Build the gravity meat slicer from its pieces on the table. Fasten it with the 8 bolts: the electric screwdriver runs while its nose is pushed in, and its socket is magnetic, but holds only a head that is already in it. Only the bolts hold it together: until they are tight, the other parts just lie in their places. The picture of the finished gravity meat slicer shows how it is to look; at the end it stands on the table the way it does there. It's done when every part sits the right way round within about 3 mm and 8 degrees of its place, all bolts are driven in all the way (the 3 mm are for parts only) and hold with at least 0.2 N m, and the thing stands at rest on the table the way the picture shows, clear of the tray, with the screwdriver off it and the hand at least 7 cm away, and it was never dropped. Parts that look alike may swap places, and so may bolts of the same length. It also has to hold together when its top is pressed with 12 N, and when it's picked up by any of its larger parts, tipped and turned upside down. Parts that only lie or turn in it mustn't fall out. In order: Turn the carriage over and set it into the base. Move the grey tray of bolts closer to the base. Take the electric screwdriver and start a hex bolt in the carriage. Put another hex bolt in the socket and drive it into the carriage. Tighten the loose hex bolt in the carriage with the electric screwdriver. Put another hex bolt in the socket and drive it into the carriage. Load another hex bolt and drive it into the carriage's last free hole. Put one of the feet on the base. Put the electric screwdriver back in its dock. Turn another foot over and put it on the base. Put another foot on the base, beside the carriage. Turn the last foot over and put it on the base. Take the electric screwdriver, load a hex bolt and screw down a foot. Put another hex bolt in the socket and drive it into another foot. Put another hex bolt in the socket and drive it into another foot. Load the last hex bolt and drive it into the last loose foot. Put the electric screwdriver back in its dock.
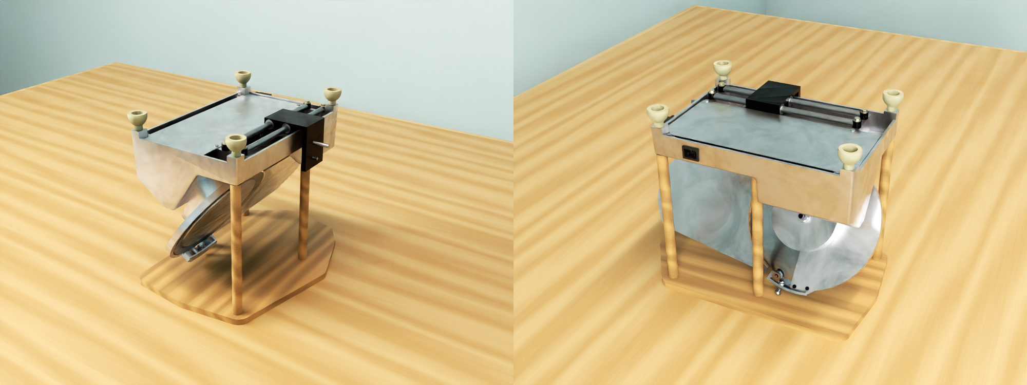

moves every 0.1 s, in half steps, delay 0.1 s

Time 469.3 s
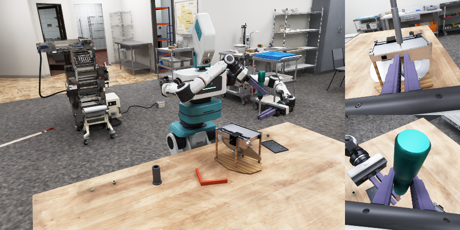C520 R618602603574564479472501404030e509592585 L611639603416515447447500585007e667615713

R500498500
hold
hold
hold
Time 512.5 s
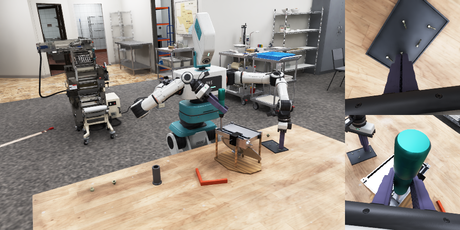C520 R562618582574564477471500404030e447613590 L649691610500600501544499590001e661602681

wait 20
R502510499 L500498500
R502508499 L500492500
R500500500 L500476500
R500492500 L498460501499498503500
R500482500 L490446499495492510500
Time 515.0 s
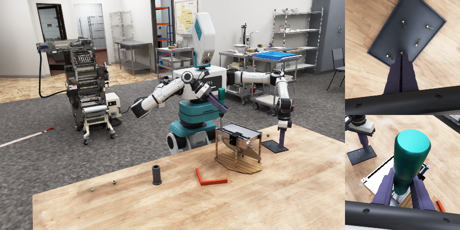C520 R562617582574564478471500404030e448613590 L649688610500600501543499590001e661601681

R502468499 L479438496490484518500
R508448502 L462434495483474534500
R518444506 L445438491479464550500
R534442514 L437440489479456562500
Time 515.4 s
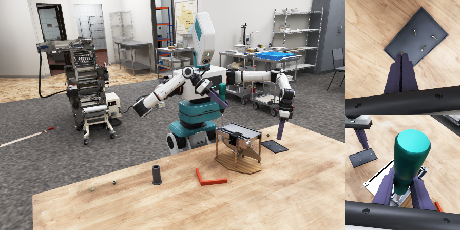C520 R563610582573564478471500404030e451610587 L643674609482598489528515595001e664599689

R551444518 L433438487482456570500e517520570
R566452523 L432434485485458575500
R576464529 L432432485488460577500
R586482530 L435430486493464581500
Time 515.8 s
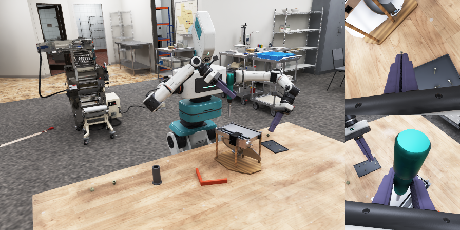C520 R573600586573565478471500404030e466602582 L630662606447579468489530595001e667603703

R592494528 L438426486497470584500
R593504530 L444432489500478577500
R593508534 L454440493499484568500
R592504535 L467454496501490551500
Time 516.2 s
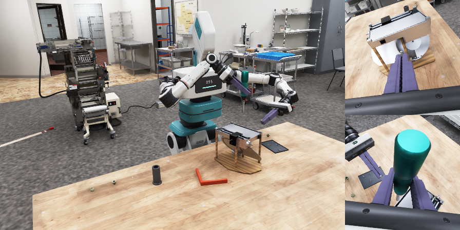C520 R593598593573565478471500404030e487597580 L617647604421538451453514587001e667611712

R590500532 L480472498502496534500
R578498528 L487486498500498516500
R563498523
R543498516
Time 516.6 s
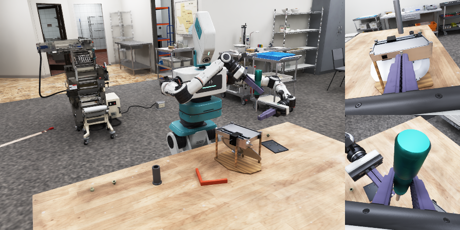C520 R614599600573565478471500404030e505593583 L612639603416515447447500585001e667615713

R522502510 L500502500500500500500
R508504502
R500504500
hold
